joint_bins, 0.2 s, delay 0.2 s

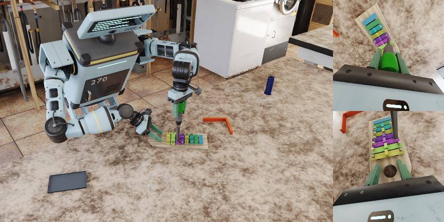R joints 86 26 -73 111 -148 56 34, 528 40 27, 51 59 -63, 76 -65 0, 48. L joints 131 15 -88 67 97 -97 60, 611 85 185, 0 -1 -100, 14 -99 1, 38. Torso joints 327. Base. Camera 1486 -697 915, -66 54 -53, 62 79 3

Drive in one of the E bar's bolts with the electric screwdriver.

128 128 128 128 128 128 128 110 128 128 128 129 127 128 151 64 128 128 128 128
